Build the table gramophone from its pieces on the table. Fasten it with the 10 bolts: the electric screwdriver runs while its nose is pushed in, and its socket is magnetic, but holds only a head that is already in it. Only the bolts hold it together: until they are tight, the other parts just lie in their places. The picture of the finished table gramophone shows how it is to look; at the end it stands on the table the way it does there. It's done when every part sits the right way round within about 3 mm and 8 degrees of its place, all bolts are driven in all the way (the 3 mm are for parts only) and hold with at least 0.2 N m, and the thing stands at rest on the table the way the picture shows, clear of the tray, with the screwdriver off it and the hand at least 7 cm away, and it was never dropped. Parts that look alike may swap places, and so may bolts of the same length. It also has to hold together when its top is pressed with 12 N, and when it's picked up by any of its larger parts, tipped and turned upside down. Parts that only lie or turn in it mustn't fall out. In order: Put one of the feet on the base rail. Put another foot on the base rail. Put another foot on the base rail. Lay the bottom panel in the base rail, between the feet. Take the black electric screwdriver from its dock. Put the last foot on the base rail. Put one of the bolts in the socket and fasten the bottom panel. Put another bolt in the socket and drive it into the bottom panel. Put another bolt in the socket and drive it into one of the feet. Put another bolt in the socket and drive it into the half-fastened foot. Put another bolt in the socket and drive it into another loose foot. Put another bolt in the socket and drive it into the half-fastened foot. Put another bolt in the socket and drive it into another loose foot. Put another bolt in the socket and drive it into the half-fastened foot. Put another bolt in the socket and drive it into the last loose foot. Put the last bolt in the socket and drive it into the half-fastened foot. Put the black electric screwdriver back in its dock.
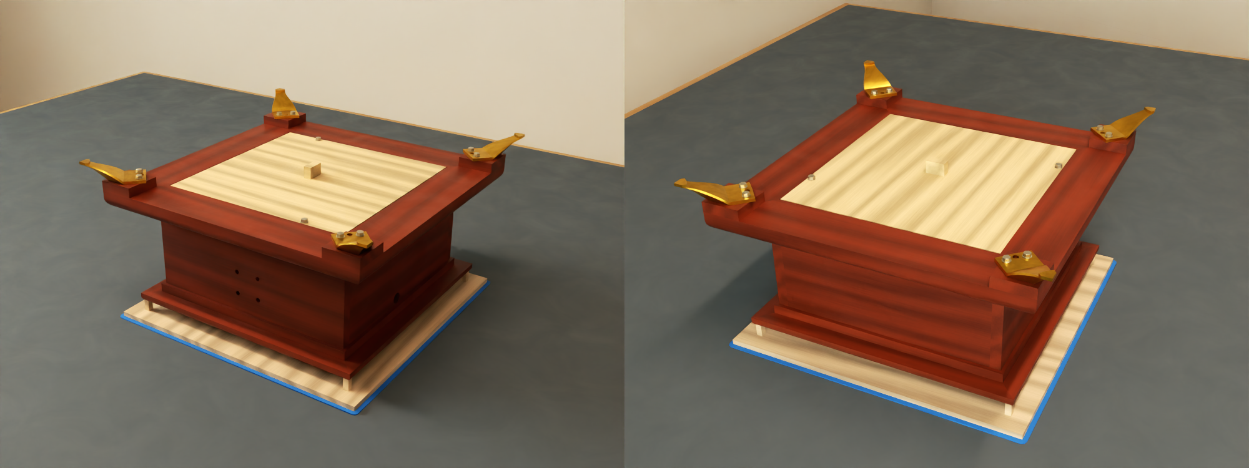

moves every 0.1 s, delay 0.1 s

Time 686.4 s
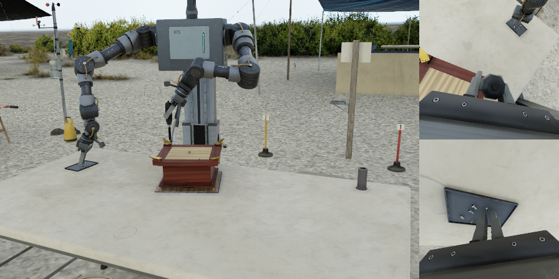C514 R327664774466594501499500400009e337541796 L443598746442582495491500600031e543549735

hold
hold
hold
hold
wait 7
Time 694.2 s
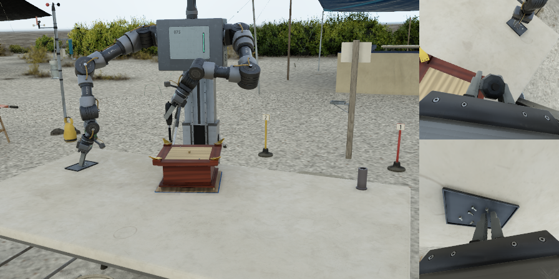C514 R327666774466594500502500400009e338543796 L443599746442582495491500600031e543550736

R501505501
R500503501
R500502501500500500491 L502500501
L502500502
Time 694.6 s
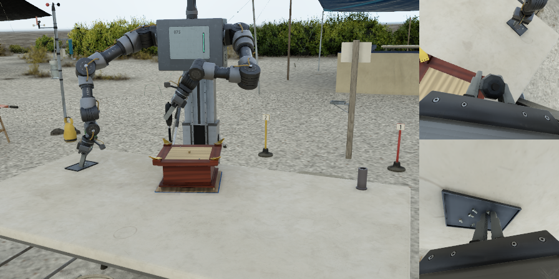C514 R327668774466594500502500400009e339544796 L444600746442582495491500600031e543550736

L500501502
L498501502
L496501501
R500501500500500500500 L497501499
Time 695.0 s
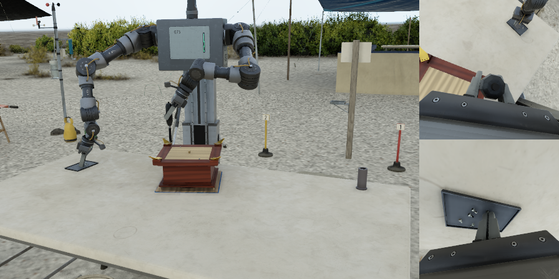C514 R327668774466594500502500400002e339544795 L443600747443582494491501600031e543550736

L499501498
L501500499
L501499500500500501500
L501499501
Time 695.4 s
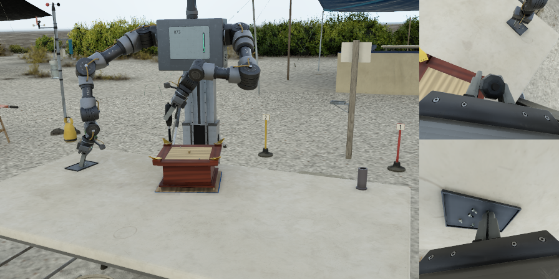C514 R327668774466594500502500400002e339544796 L443600746442581495492500600031e543551736

hold
hold
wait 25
L500500500
R501497499 L500502500
